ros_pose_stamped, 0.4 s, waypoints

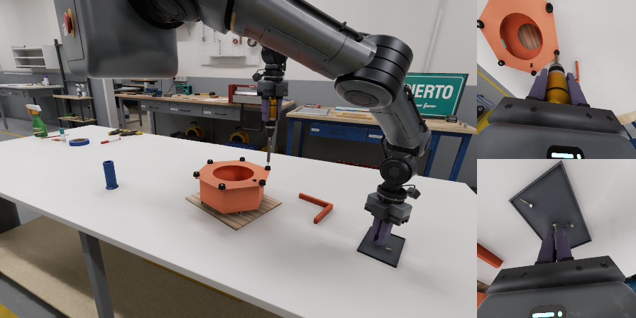R 499 -463 790, -5 1 -100, -16 -99 0, 9. L 459 -63 1076, 0 0 -100, 97 -26 0, 35. Base. Camera -178 -644 1221, 61 72 -33, 77 -64 2
right_pose: {position: {x: 0.4987, y: -0.4633, z: 0.7897}, orientation: {x: -0.997, y: 0.079, z: 0.026, w: 0.002}}
right_gripper: {position: 0.0092}
left_pose: {position: {x: 0.4589, y: -0.0630, z: 1.0759}, orientation: {x: 0.794, y: 0.608, z: 0.000, w: 0.000}}
left_gripper: {position: 0.0355}
base: {forward: 0.0000, left: 0.0000, turn_left: 0.000}

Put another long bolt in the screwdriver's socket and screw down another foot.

right_pose: {position: {x: 0.5021, y: -0.4635, z: 0.7783}, orientation: {x: -0.997, y: 0.079, z: 0.025, w: 0.001}}
right_gripper: {position: 0.0096}
left_pose: {position: {x: 0.4598, y: -0.0601, z: 1.0724}, orientation: {x: 0.794, y: 0.608, z: 0.000, w: 0.000}}
left_gripper: {position: 0.0000}
base: {forward: 0.0001, left: 0.0000, turn_left: 0.000}
